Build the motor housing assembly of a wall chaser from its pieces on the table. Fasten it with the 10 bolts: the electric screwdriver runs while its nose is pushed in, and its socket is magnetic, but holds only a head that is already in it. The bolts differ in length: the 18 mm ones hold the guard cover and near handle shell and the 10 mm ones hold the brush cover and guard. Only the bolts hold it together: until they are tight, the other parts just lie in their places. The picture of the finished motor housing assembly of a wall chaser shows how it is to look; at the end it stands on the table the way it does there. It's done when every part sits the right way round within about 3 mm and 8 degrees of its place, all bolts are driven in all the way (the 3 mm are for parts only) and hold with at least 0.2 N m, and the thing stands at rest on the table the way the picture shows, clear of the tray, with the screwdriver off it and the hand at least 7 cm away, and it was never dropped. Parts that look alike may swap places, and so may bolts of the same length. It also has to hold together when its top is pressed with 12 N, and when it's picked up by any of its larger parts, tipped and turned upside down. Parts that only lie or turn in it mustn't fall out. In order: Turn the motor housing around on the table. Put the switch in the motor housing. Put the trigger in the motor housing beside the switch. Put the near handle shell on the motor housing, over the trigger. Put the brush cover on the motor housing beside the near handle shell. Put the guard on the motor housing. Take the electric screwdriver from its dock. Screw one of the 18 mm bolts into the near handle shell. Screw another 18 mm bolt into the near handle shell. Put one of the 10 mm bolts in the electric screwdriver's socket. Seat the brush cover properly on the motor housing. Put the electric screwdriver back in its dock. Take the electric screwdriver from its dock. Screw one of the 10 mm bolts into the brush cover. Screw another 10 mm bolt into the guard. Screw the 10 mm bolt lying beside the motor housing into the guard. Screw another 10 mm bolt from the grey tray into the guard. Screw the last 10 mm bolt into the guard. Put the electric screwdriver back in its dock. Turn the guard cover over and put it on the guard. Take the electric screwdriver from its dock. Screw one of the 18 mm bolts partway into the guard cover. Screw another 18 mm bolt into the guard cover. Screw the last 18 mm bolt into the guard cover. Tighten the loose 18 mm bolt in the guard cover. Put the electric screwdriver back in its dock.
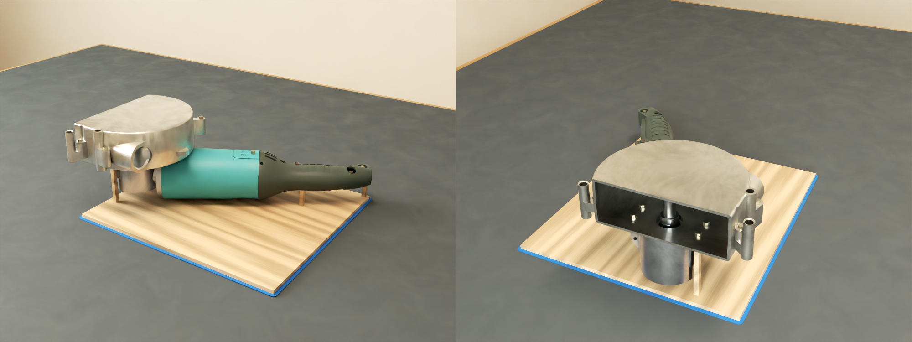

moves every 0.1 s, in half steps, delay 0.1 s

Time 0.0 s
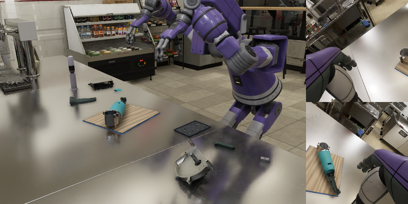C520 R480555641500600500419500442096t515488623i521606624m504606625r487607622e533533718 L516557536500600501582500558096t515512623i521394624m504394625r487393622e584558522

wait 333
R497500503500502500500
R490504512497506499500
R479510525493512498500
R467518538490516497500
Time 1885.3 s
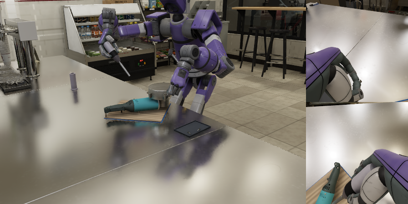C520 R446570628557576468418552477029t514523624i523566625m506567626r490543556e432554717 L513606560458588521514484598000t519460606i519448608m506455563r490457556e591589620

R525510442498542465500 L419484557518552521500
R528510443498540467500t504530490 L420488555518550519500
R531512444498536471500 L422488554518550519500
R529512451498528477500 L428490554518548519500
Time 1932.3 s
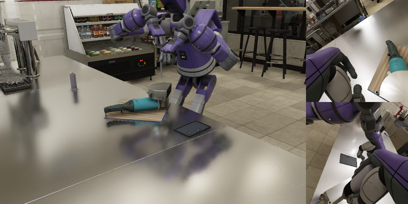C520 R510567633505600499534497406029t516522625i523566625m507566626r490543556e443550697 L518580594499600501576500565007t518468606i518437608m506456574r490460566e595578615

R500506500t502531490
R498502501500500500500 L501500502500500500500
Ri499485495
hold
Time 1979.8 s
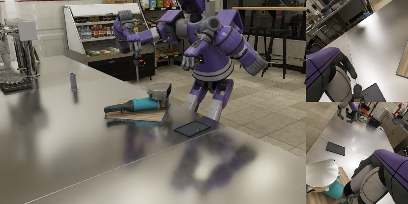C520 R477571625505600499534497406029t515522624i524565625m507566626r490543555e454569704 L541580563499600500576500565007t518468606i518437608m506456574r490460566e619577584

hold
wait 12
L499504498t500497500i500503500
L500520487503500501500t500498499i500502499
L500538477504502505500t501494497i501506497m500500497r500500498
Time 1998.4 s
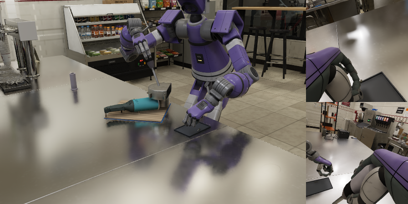C520 R495569597538588471487474404029t515522624i524565625m507566626r490543556e461579692 L538633535475594525580505560000t518460606i520448608m507455562r490457556e615596594

R561504416480538463500 L495492521528496519500
R558522419482538464500 L494500524533496520500
R547546432485532469500 L496500523531496521500
R532574454489522481500 L496500523531496521500
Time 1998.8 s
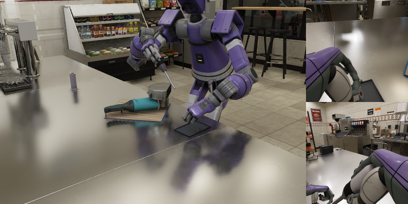C520 R508574577549569447452471417029t516522624i524565625m507566626r490543556e477595680 L536630541460580545577503564000t518460606i520448608m507455562r490457556e614598596

R517592477494512489500 L497500522530496519500
R509592490 L497498520528498518500
R507582495 L496500518523498515500
R508550493 L498502513517498513500
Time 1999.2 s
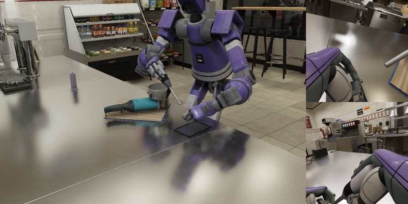C520 R511593573549566443446471421029t516522624i524565625m507566626r490543555e485605685 L535629546449564558575500566000t518460606i520448608m507455562r490457556e613601598

R509528490 L500500511514498508500
R508510493 L500498506508498504500
R503504497
R501500497 L500500500
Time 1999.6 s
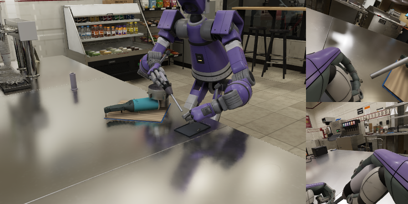C520 R513597572549566443446471421029t516522624i524565625m507566626r490543555e488607685 L535629547446558562575499567000t518460606i520448608m507455562r490457556e613602599

R501500497
hold
hold
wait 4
Li502512491
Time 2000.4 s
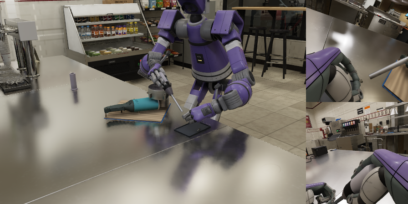C520 R513597571549566443446471421029t516522624i524565625m507566626r490543555e488607685 L535629547446558562575499566000t518460606i520448608m507455562r490457556e612602599

Rm499486495
hold
hold
hold
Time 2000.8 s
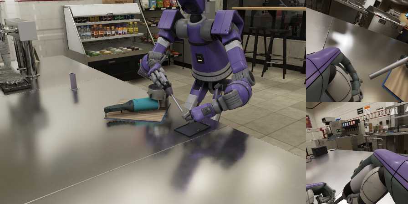C520 R513597571549566443446471421029t516522624i524565625m506566626r490543556e488607685 L535629547446558562575499566000t518460606i519448608m507455562r490457556e612602599

hold
hold
hold
Rt503531490
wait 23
Ri497484494m500486494
hold
hold
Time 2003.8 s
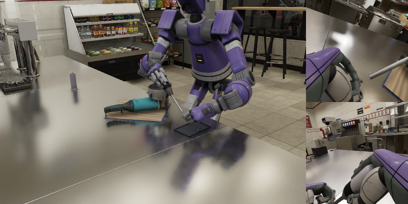C520 R513597571549566443446471421029t515522624i524565625m506566626r490543555e488607685 L535629547446558562575499566000t518460606i519448608m507455562r490457556e612602599

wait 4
Ri497485495
hold
Ri498485495
hold
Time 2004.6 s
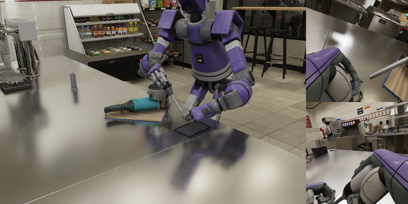C520 R513597571549566443446471421029t515522624i523565625m507566626r490543555e488607685 L535629547446558562575499566000t518460606i519448608m507455562r490457556e612602599

hold
hold
hold
hold
Rt504531490
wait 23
Rm499486494
hold
hold
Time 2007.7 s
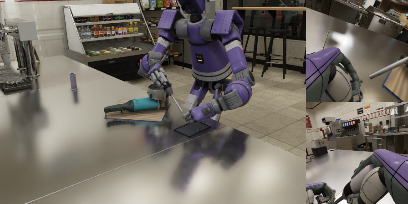C520 R513597571549566443446471421029t515522624i524565625m507566626r490543555e488607685 L535629547446558562575499566000t518460606i519448608m507455562r490457556e612602599

hold
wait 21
R504498499
R508500497
R511502494
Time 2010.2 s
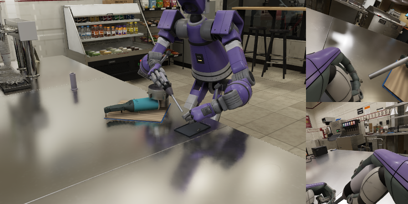C520 R513597571549566443446471421029t515522624i524565625m506566626r490543555e488607684 L535629547446558562575499566000t518460606i519448608m507455562r490457556e612602599

R511502494t503531490
R507502495e497496497
R503502497e489492500 L500498500
R501500497e487490500
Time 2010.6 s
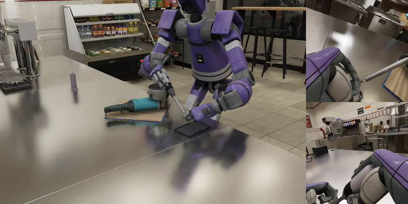C520 R515598570549566443446471421029t515522624i524565625m506566626r490543555e488606683 L535629547446558562575499566000t518460606i519448608m507455562r490457556e612601599

R502500499e487492500
hold
hold
hold
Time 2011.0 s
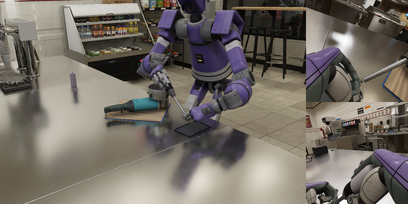C520 R515599569549566443446471421029t515522624i524565625m506566626r490543555e487605683 L535629547446558562575499566000t518460606i519448608m507455562r490457556e612601599

hold
hold
hold
hold
hold
hold
hold
Lt502489494
hold
hold
hold
Rt504531490
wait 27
R500498500
R501498497t503531490
R503498497
R503500497
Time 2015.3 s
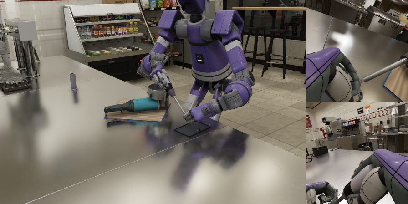C520 R516599569549566443446471421029t515522624i524565625m506566626r490543555e487605683 L535629547446558562575499566000t518460606i519448608m507455562r490457556e612601599

R503502497
R503504497
R505504496
R507506495
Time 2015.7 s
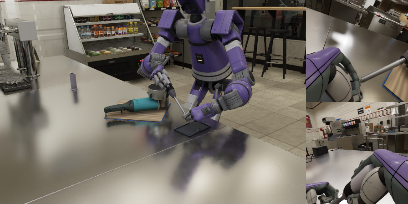C520 R516599568549566443446471421029t515522624i524565625m506566626r490543555e488605682 L535629547446558562575498567000t518460606i519448608m507455562r490457556e612601599

R506508493t504531490
R506510493
R507510495
R507510495
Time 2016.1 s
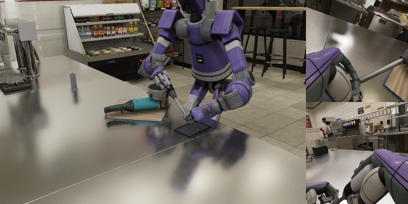C520 R517600567549566443446471421029t515522624i524565625m506566626r490543555e489606682 L535630547446558561575498567000t517460606i519448608m507455562r490457556e612601599

R507510495
R507508495
hold
R506506498
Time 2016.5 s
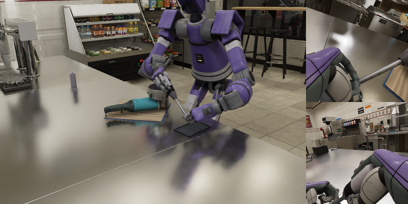C520 R517601567549566443446471421029t515522624i524565625m506566626r490543555e489606681 L535630547446558561575498567000t518460606i519448608m507455562r490457556e612601599

hold
hold
hold
hold
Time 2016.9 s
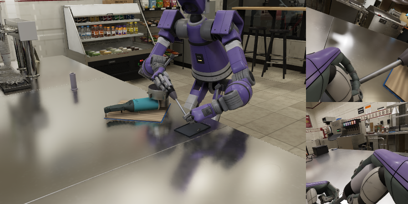C520 R517601567549566443446471421029t515522624i524565625m506566626r490543555e489606681 L535630547446558562575498567000t517460606i519448608m507455562r490457556e612601598

R502502499
R501498502
R499498503t505531490
R501500502
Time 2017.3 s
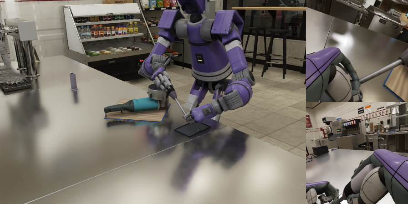C520 R517600567549566443446471421029t515522624i524565625m506566626r490543555e489606682 L535629547446558562575498567000t518460606i519448608m507455562r490457556e612601598

hold
hold
hold
hold
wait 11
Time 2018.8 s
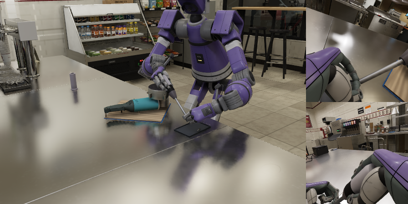C520 R517600567549566443446471421029t515522624i524565625m506566626r490543555e489606682 L535629547446558562575498567000t518460606i519448608m507455562r490457556e612601599

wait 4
L497498503t502491495i502510493
Lt501497498i501504497
Lt500501500i500499500
hold
Lt500502500i500498500
Lt500503500i500497500
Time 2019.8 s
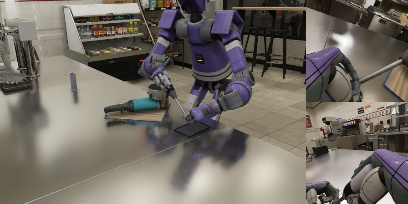C520 R517600567549566443446471421029t516522624i524565625m506566626r490543555e489606682 L535629547446558562575498567000t517461606i519447608m507455562r490457556e612601599

Rm500486495 Lt500506500i499494500m500500501r500500501
Lt500507500i498490500m500501505r500502505
Lt500505500i498490499m500502507r500501505
Lm500502508r500501505
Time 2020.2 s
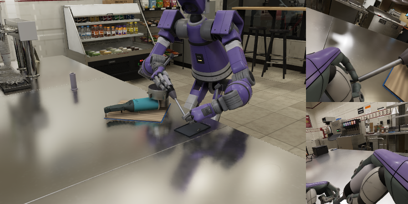C520 R517601567549566443446471421029t516522624i524565625m507566626r490543555e489606682 L535629547446558562575499567006t517468606i518438608m507456566r490459559e612602599

Li500499500m500500506r500501505
Li500503501m500499504r500501504
hold
Lr500500501
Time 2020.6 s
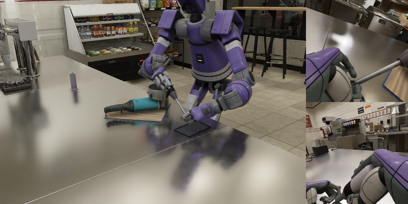C520 R517601567549566443446471421029t516522624i524565625m507566626r490543555e489606682 L535629547446558562575499566008t517469606i518435608m507456573r490460565e612602599

Lr500500501
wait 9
Rt503531490
hold
hold
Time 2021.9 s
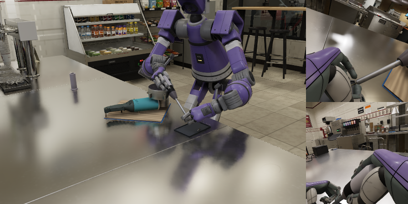C520 R517601567549566443446471421029t515522624i524565625m507566626r490543555e489606682 L535629547446558562575499566007t517469606i518437608m507456573r490460566e612602599

hold
hold
hold
hold
hold
hold
hold
hold
Rt504531490
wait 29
Ri497485495
hold
hold
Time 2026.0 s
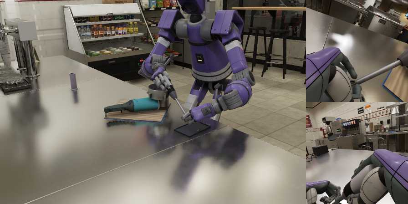C520 R517601567549566443446471421029t515522624i523565625m507566626r490543555e489606682 L535629547446558562575499566007t517469606i518437608m507456573r490460566e612602599

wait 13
Rm499485494
hold
hold
hold
hold
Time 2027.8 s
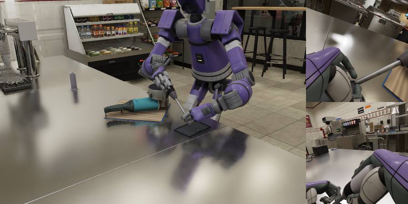C520 R517601567549566443446471421029t515522624i523565625m507566626r490543555e489606682 L535629547446558562575499566007t517469606i518437608m507456573r490460566e612602599

hold
hold
hold
hold
hold
hold
Rt503531490
Ri498485495
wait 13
R498494505 L503498497
R491488510e486494507 L509494490
R486474514t503531490 L517490481
R486452514 L521488475498502501500
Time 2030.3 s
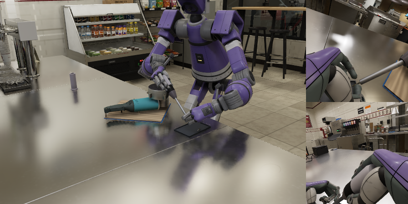C520 R516599568549566443446471421029t515522624i523565625m507566626r490543555e487605682 L536628546446558562575499566007t517469606i518437608m507456573r490460566e612600597

R486430509 L524488472494506496500t500502500i500498499
R489412504 L525490476486512490500
R490402508502496506500i499486495e465446468 L522496485478516487500t500502500i500498500
R486400520508488516500 L516502498474520486500m500500501
